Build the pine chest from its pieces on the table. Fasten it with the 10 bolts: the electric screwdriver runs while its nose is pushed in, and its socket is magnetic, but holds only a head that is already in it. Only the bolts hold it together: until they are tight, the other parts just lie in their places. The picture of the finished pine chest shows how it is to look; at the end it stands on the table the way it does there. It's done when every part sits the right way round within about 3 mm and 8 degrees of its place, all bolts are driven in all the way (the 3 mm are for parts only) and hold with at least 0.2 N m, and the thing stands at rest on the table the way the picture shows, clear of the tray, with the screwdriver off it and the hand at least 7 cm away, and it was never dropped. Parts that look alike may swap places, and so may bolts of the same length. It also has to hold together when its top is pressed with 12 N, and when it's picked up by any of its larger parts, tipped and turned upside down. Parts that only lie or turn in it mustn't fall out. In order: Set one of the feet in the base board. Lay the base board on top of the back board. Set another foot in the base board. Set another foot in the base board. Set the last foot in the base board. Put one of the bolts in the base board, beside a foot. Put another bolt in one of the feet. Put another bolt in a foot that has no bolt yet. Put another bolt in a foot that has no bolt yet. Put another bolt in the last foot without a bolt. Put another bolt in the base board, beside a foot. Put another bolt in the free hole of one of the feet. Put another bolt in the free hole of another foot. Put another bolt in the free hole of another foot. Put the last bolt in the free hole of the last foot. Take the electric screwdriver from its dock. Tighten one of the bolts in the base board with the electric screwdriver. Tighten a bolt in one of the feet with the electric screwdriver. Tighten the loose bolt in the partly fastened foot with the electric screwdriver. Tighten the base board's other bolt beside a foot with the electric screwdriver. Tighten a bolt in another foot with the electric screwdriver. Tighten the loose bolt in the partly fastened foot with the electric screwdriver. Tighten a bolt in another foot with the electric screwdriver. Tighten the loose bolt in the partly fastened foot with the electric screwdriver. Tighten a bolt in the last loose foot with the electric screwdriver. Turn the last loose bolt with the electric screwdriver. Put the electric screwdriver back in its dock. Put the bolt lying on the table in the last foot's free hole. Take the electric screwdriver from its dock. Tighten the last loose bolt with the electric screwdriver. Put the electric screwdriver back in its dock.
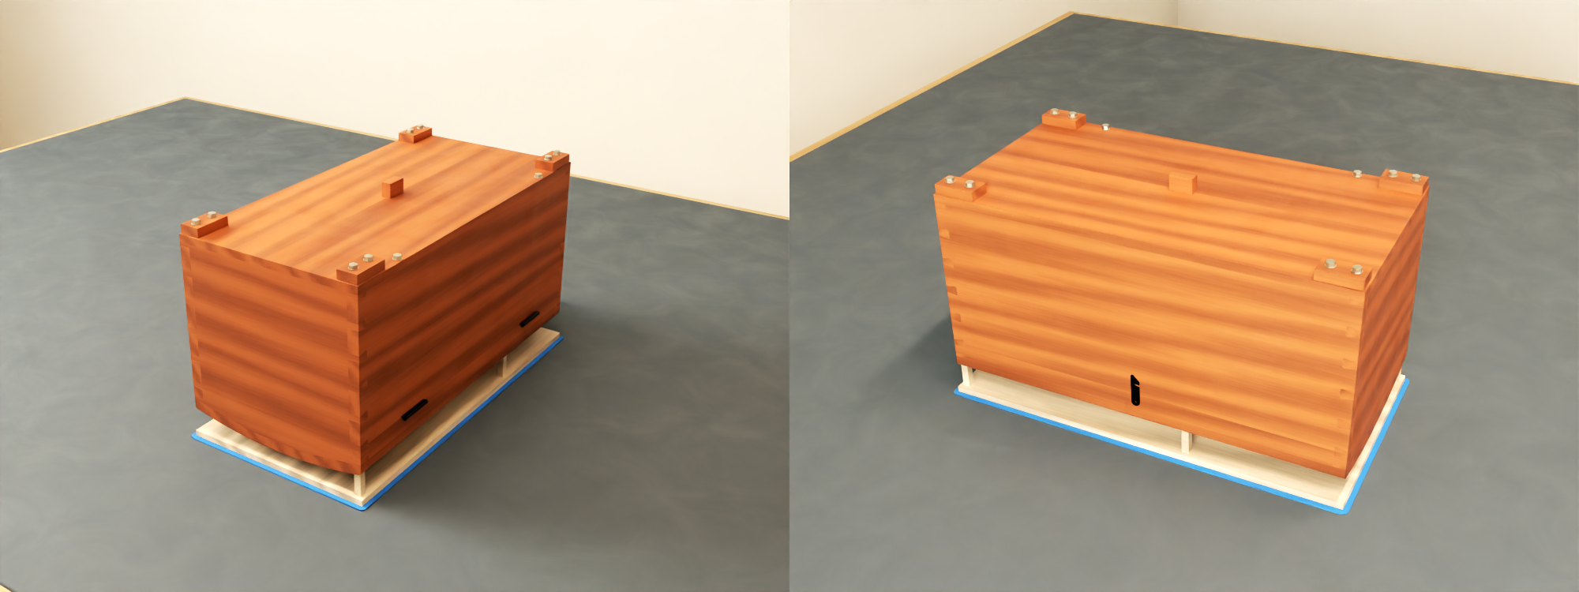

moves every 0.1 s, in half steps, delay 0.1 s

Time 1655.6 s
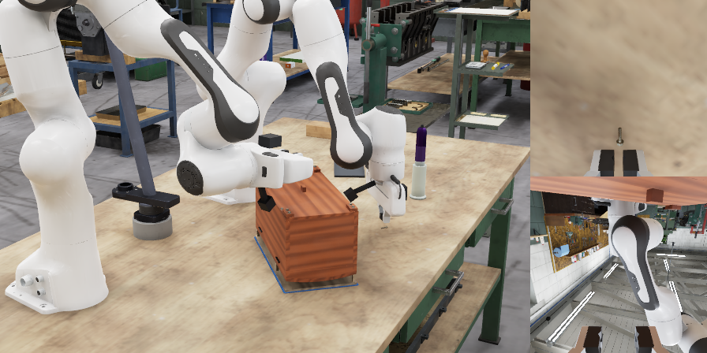C519 R515620640568507573427501568025e404526615 L576686708499600500481500598007e511545730

L490520498
L496514498
L500508500
L499504501
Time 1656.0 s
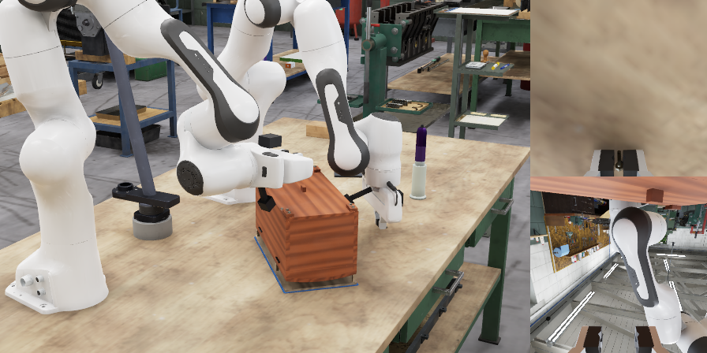C519 R515620640568507573427501568025e403526615 L574690708500600500480500598007e513547728

hold
hold
L500502500
hold
